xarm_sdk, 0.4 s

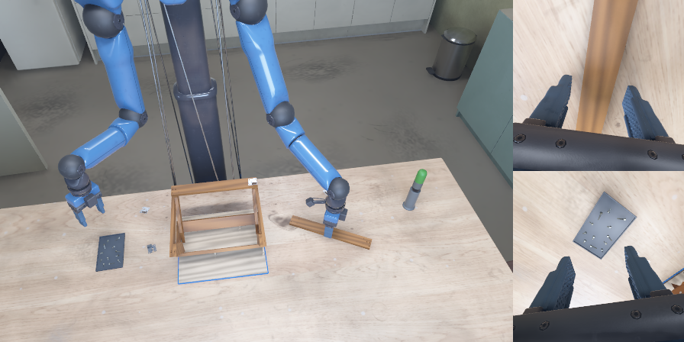R 388 -379 961, 8 -5 -100, -73 68 -9, 62. L 447 451 798, 0 0 -100, -87 49 0, 64. Base. Camera 1253 102 2051, -67 7 -74, 13 99 -3
right.set_servo_cartesian([387.6, -379.4, 961.2, -174.6, 1.3, -132.8])
right.set_gripper_position(563)
left.set_servo_cartesian([446.7, 451.3, 798.2, -179.9, 0.0, -119.5])
left.set_gripper_position(578)
base.move(0.0, 0.0, 0.0)

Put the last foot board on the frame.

right.set_servo_cartesian([387.7, -379.5, 961.1, -174.6, 1.3, -132.8])
left.set_servo_cartesian([447.2, 452.1, 783.5, -179.9, 0.0, -119.5])
base.move(0.0, -0.1, 0.0)
